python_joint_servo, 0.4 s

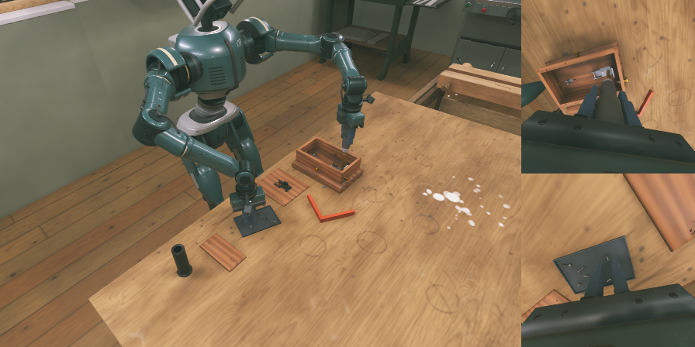R joints 90 43 -126 92 -91 54 77, 464 -258 40, 0 1 -100, -47 -88 -1, 16. L joints 89 29 -95 73 -89 85 -75, 558 167 198, 0 0 -100, 87 -49 0, 35. Torso joints 420. Base. Camera 1064 -765 905, -55 53 -65, 72 70 -5
right.servo_j([1.573, 0.752, -2.200, 1.598, -1.586, 0.938, 1.340])
right.gripper.move(0.016)
left.servo_j([1.561, 0.507, -1.651, 1.282, -1.553, 1.491, -1.305])
left.gripper.move(0.035)
torso.move(0.420)
base.move(0.000, 0.000, 0.000)

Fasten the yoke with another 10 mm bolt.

right.servo_j([1.572, 0.750, -2.200, 1.595, -1.585, 0.938, 1.339])
left.servo_j([1.546, 0.502, -1.656, 1.271, -1.561, 1.478, -1.310])
left.gripper.move(0.000)
